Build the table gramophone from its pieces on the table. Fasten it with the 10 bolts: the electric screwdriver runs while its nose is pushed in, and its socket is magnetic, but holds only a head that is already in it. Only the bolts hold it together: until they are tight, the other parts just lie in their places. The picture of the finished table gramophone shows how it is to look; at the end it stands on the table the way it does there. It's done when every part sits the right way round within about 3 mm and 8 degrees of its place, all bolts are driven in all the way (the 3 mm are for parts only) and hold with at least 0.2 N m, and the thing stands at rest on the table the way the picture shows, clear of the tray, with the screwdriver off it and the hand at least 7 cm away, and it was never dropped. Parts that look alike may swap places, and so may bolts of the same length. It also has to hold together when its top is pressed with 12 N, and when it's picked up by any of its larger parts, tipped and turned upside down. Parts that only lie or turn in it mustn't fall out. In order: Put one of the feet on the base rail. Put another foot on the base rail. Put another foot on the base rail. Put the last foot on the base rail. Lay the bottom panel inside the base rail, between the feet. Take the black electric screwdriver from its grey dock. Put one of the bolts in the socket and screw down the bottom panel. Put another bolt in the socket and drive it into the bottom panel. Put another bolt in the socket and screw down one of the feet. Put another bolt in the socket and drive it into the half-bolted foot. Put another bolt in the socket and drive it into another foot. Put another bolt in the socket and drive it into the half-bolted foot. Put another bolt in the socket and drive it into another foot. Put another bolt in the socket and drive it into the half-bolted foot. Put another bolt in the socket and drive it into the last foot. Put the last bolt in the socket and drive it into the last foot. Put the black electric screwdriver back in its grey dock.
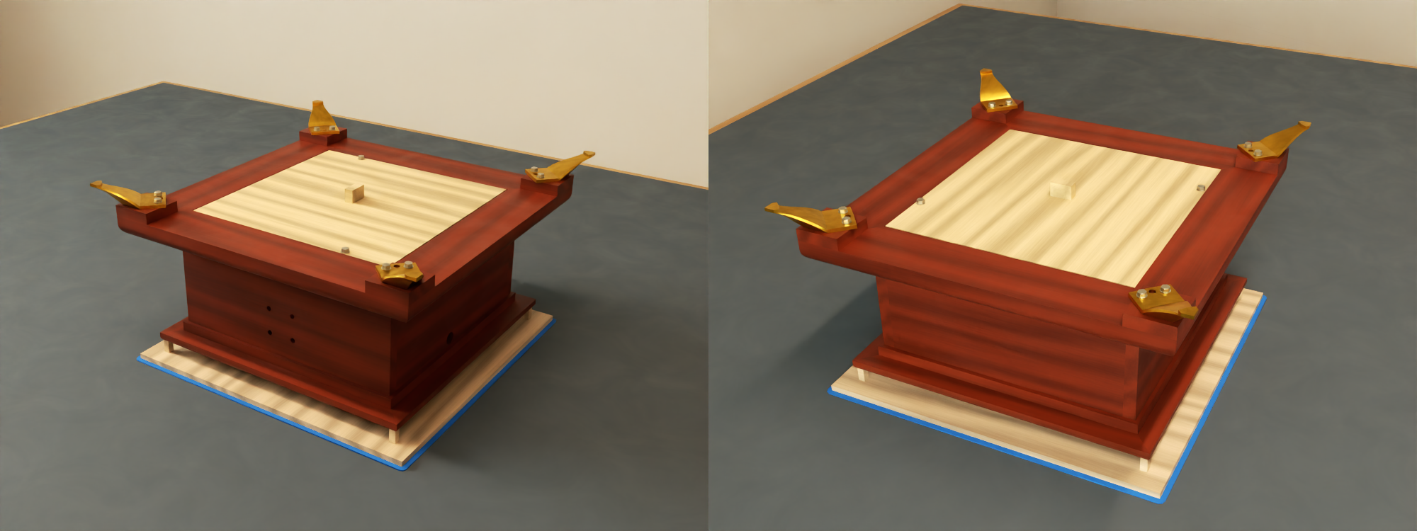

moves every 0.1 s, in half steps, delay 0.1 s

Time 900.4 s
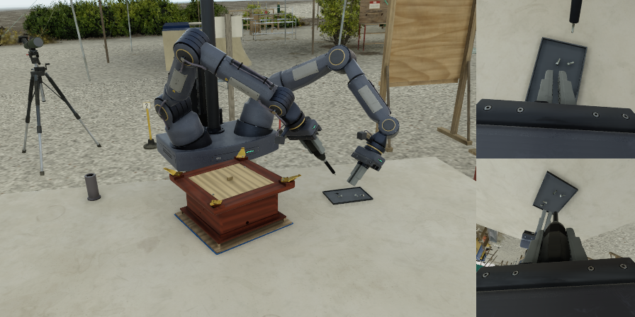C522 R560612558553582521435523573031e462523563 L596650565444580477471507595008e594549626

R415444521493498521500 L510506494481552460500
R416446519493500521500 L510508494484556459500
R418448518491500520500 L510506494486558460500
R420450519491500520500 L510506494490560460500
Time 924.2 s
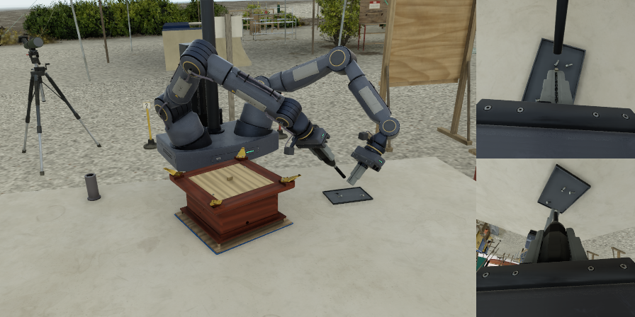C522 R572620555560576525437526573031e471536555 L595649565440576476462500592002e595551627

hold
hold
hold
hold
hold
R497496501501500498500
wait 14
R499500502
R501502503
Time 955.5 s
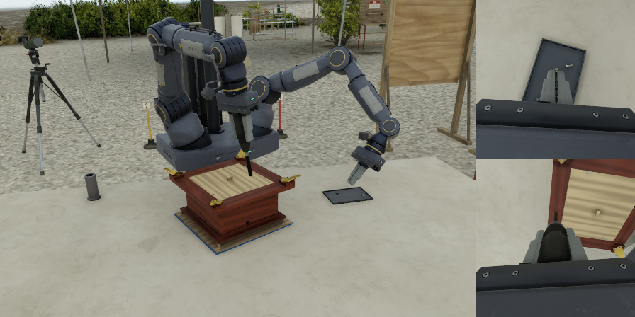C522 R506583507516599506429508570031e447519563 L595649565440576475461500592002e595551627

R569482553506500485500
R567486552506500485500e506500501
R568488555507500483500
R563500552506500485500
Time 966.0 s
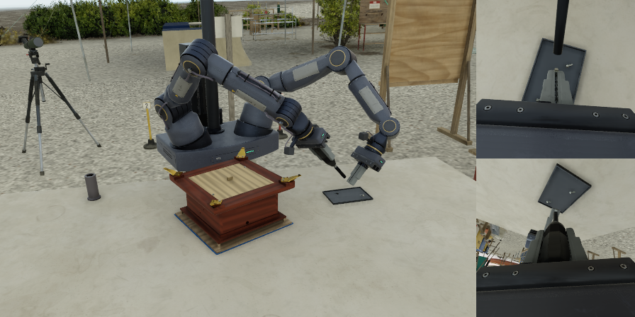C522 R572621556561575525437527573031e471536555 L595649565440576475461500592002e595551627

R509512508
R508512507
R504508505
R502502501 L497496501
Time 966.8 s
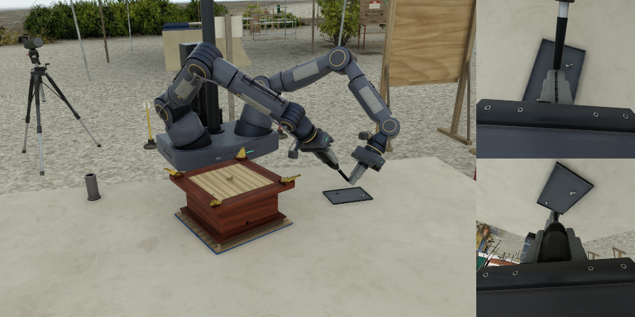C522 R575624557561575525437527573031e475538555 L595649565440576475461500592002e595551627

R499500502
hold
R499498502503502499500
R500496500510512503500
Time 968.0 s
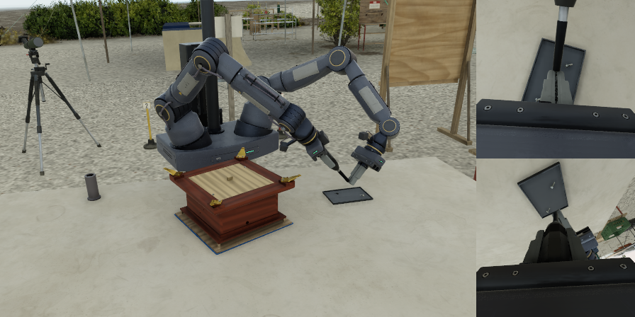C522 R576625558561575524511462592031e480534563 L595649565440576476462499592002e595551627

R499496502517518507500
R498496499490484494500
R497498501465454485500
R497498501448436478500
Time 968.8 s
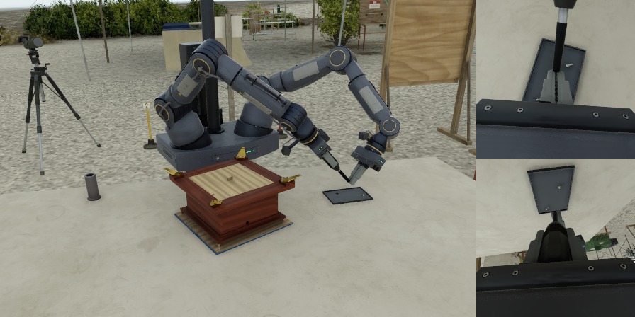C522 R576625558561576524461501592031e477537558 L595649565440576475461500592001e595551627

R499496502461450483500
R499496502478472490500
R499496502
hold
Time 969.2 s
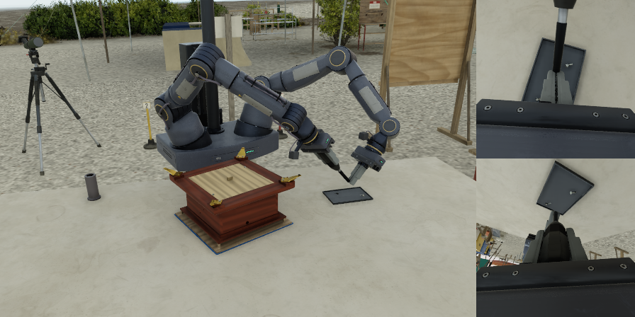C522 R576625558561576524437527573031e476539556 L595649565440576475461500592001e595551627

hold
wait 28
L497500501500500500514
L497500501500500500508
L497498501
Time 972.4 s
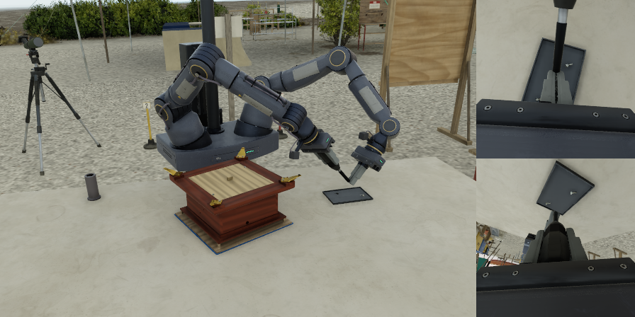C522 R576625557561576524438526574031e476539556 L595649565440576475462500592001e596551627

hold
hold
L497498501
R496496500
R494494499
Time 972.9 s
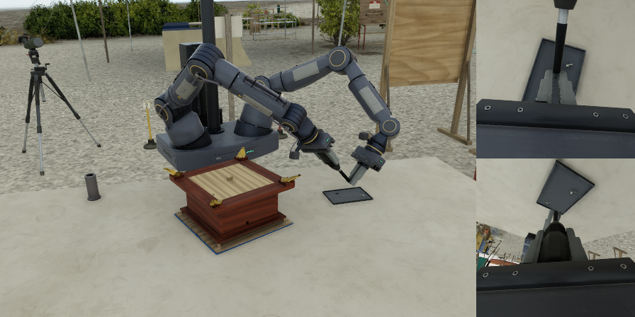C522 R576625558561575525438526574031e476539556 L595649565440576475461499592008e595551627

R489486496
R480474491
R467462481498500503500 L497498501498502499500
R453452473496498507500 L497498501495506497500
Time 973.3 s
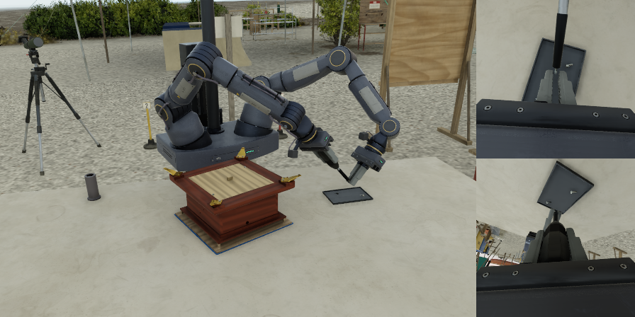C522 R573622556561576524438526574031e472535556 L595649565440576475462500592008e596551627

R444446466497498510500 L500500500489514491500
R435442461496500511500e456464512 L502500501481528485500
R431440456495500513500 L502500501472544480500
R431440456495500513500 L502500501466556474500
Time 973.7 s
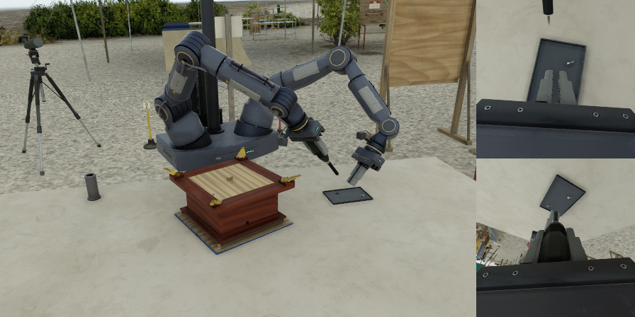C522 R561611548555581522435524572031e463527559 L596650565442578476477512596008e596551628

R433440453495500513500 L504500500462564469500
R433440455494500515500 L504500500462568469500
R432442454492500514500 L504500500464570470500
R433444455493500512500 L504502500466570471500
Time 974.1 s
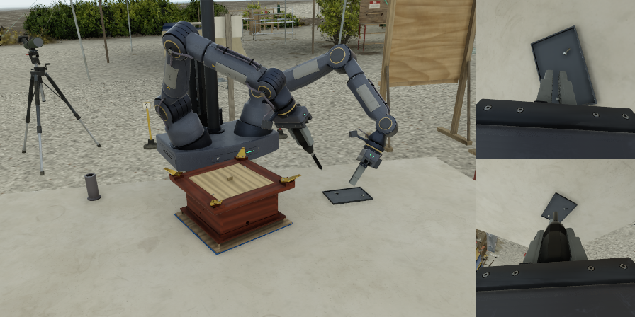C522 R547598539546587519433520571031e455521564 L597650565449584480528538588008e596550630

R432444454495500513500 L504502500467572472500
R433440453494500515500 L504500500467574472500
R434444454494500515500 L504500500469574473500
R434452454494500515500 L505502503471574474500
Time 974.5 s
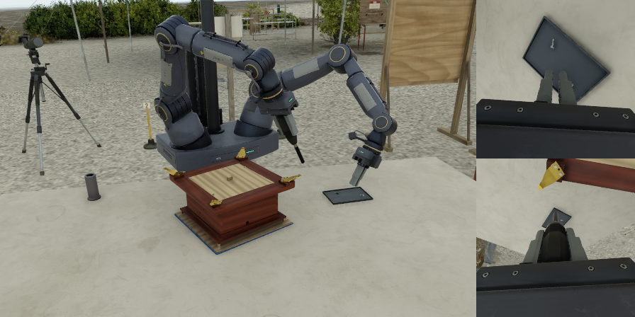C522 R534587529537592515431516571031e450517566 L598651564457589483574545550008e597550631

R432464450493500512500 L503502502473578475500
R430476449493500512500 L504502500475578475500
R426488449494500515500 L504502500477578476500
R423496449494500515500 L504502500479580477500
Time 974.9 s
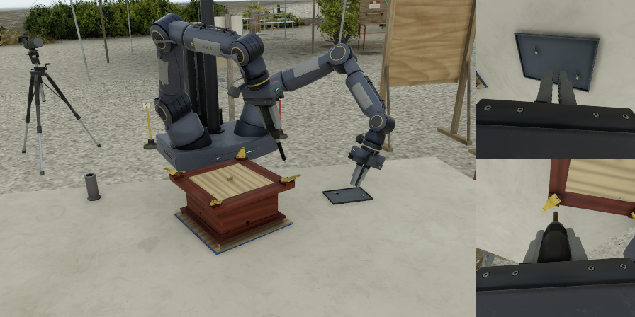C522 R519580518527596511430512570031e447517566 L599651564466593487594533492008e597550632

R425504453494500515500 L506502501481580477503e507512504
R425500450494500515500 L506502501482580478503
R426500451495500513500 L505502503483580481503
R426500451495500513500 L504502500486582480503
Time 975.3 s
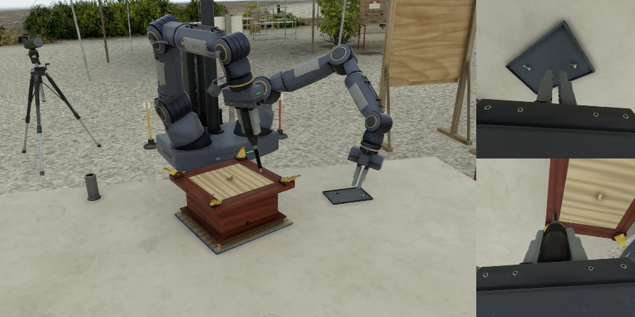C522 R504581507516598507428507570031e445518564 L601652564475596491576514437011e598552633

R428502452494500515500 L504502500488580481496
R429502451492500514500e493514480 L504500500489580482500
R433506453493500512500 L506500501491582483500
R439512461496500511500 L504502500493582484500
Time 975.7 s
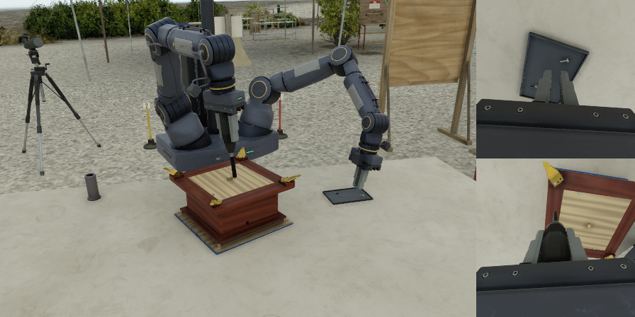C522 R489582497506600502428503569031e443521561 L602653564483598495527500404005e599553633

R452514471497500510500 L504502500494582485500
R469514482497500505500 L506502501497582485500
R483510490 L504502500498578487500
R490506497 L504506500500572488500
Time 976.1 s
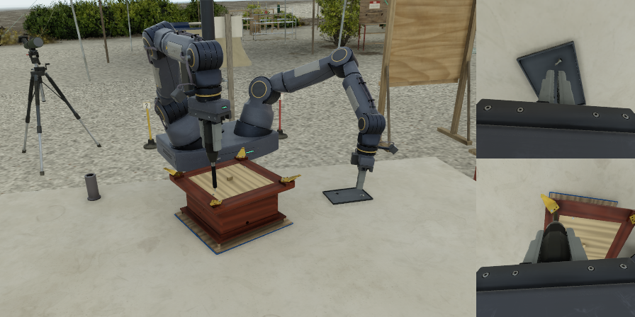C522 R480586491501600500428501569031e442522559 L603654564493600499467496406005e599554631

L503508502500558491500
L502510501501540494500
L502508501501522498500
L500506500
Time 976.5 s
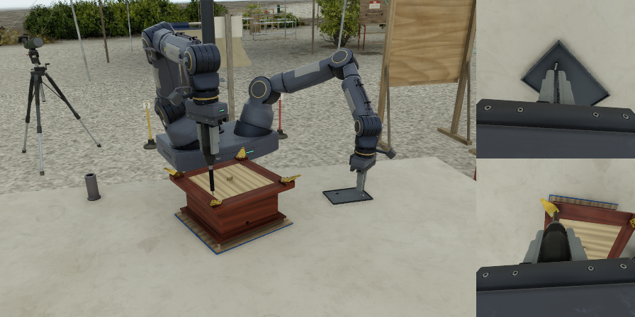C522 R480586490501600500428501569031e442522559 L604656564498600501434499425005e599556630

L499502502
hold
hold
hold
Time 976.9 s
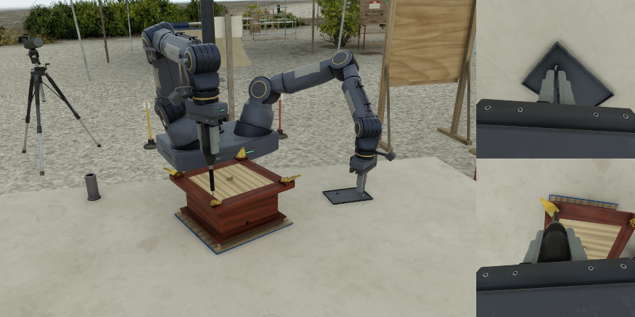C522 R480586490501600500428501569031e442522559 L604656564498600501433499426005e599556630

hold
hold
hold
hold
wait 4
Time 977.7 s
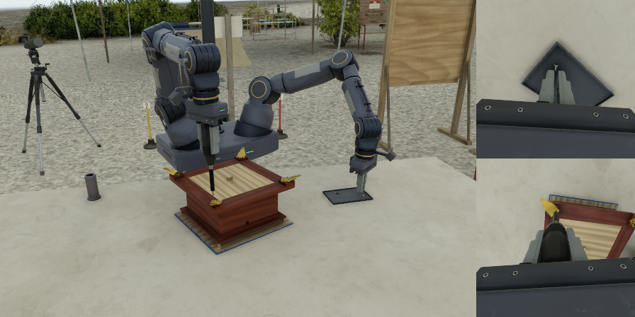C522 R480586490501600500428501569031e442522559 L604656564498600501433499426005e599556630

hold
hold
hold
hold
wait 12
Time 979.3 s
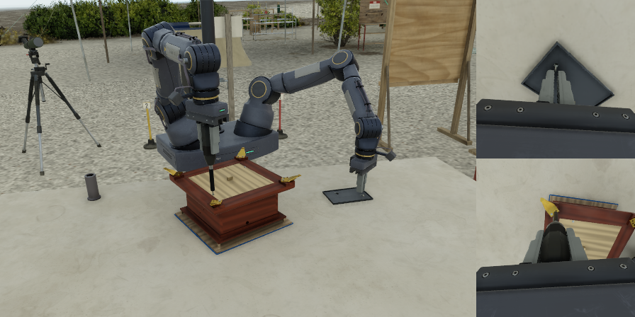C522 R480586490501600500428501569031e442522559 L604656564498600501433499426005e599556630

hold
hold
hold
hold
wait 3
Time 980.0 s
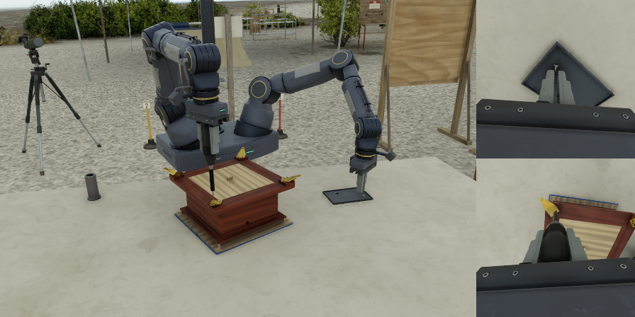C522 R480586490501600500428501569031e442522559 L604656564498600501433499426005e599556630

hold
hold
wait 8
R499500502 L499500502499502497500
R498504503 L499504502
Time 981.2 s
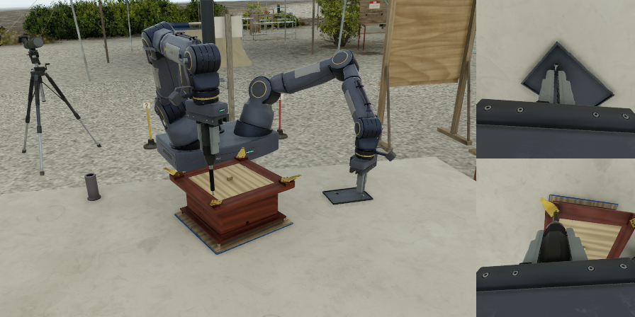C522 R480586490501600500428501569031e442522559 L604657564498600501432500426005e599556630

R498510503 L499508502500504500500
R500516504 L499512502
R502516504 L497512501500504500500
R500508504 L499510502
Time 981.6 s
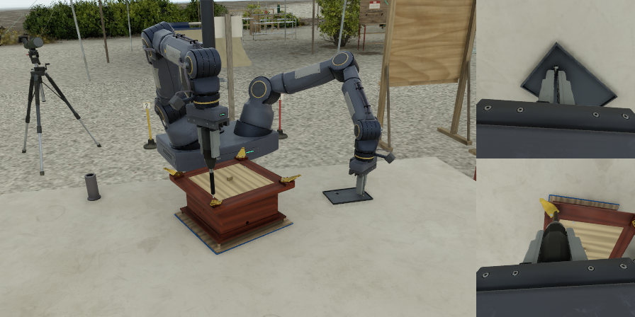C522 R480590491501600500428501569031e442522559 L604659564498600501431500428005e599558629

R499502502 L500506500
L500504500
R499500502 L500502500
R498500503 L500500500
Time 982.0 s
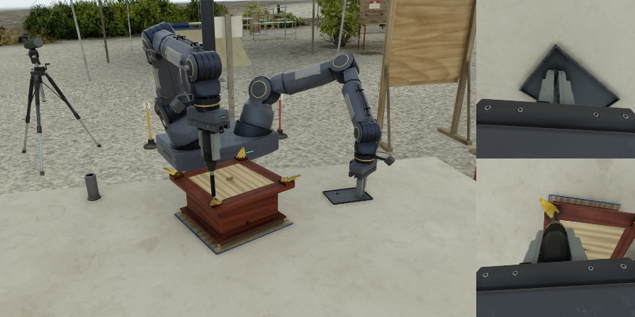C522 R480591491501600500428501569031e442522559 L604660564498600501430500428005e599559629

R496500502 L500500500500500500497
R496500502
hold
R499500502
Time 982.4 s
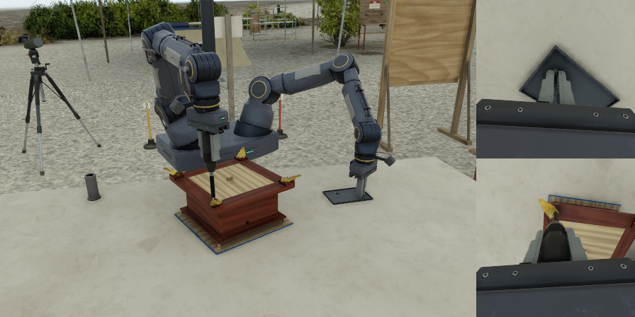C522 R480592491501600500428501569031e442522559 L604661564498600501430500428003e599559628

hold
R500500500
hold
R501498503
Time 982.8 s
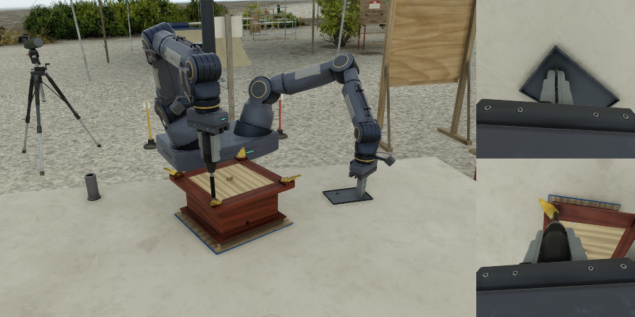C522 R480592491501600500428500569031e442523558 L604661564498600501430500428002e599559628

R500496504497500501500
hold
R496498502
R495498502
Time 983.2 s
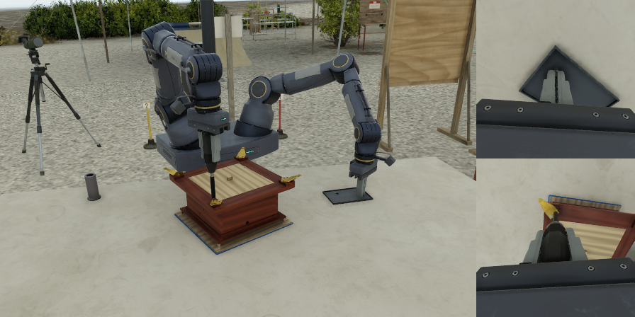C522 R480592491500600499428501569031e442522559 L604661564498600501430500428002e599559628

hold
hold
R499498502
R502500501
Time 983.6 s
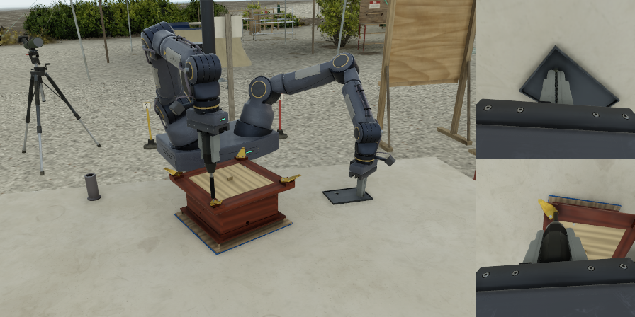C522 R480592491501600499428501569031e442522559 L604661564498600501430500428002e599559628

hold
R499498502
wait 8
L499498502
R499500502 L501494503500498500500
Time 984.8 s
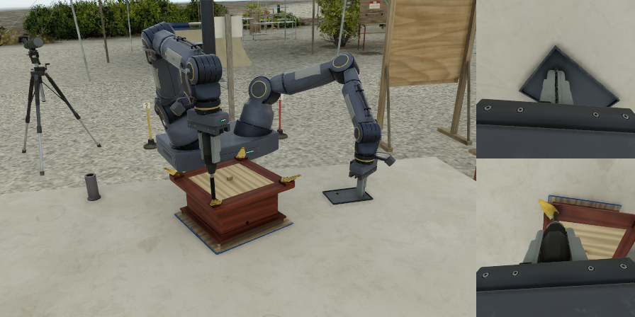C522 R480593491501600499428501569031e442522559 L604661564498600501430500428002e599559628

R499502502 L499488502499490502500
R497506501 L496484502498478503500
R497508501 L495482504497460505500e502494508
R497510501 L494484503498442508500
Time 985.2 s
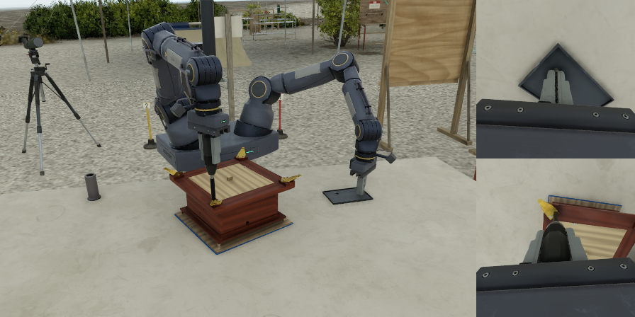C522 R480594491501600500428501569031e442522559 L604658564496600500443497418002e599557630

R499512502 L493488501501430510500
L493490501502422513500
R497508501 L493492501504420514500
R497508501 L495492502506418515500
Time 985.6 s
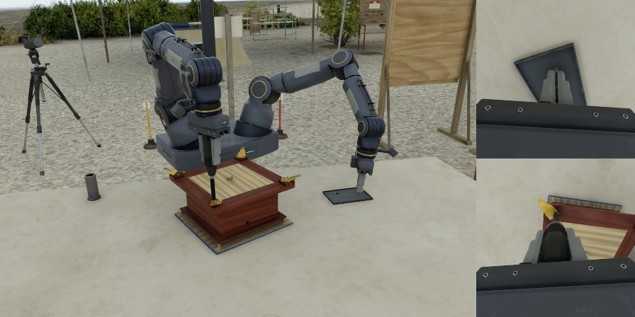C522 R480594491501600499428501569031e442523559 L603656564488599497496496400002e599555631

L493492501507418516500
L490492501507416516500
L490492501509418517500e503498506
L492492502512420519500
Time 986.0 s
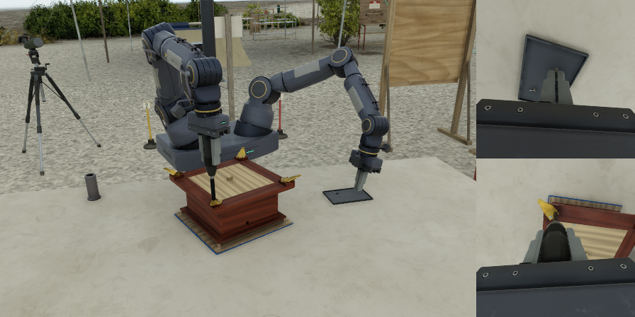C522 R480594491501600499428501569031e442522559 L601655564479598493554505416002e599553632

R497510501 L492494502514420520500
R498510499 L492494502516422521500
L492492502518422522500
L492492502520420521500
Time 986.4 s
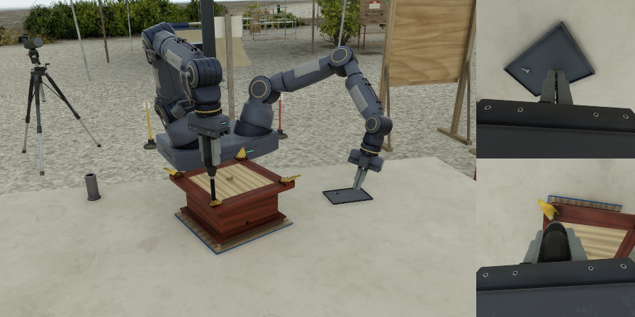C522 R480595491501600500428501569031e442523558 L600654564470595489589524461002e599553632

L491492500522422522500
R497508501 L493492501522422522500
L493494501524422523500
R499508502 L493492501526424524500
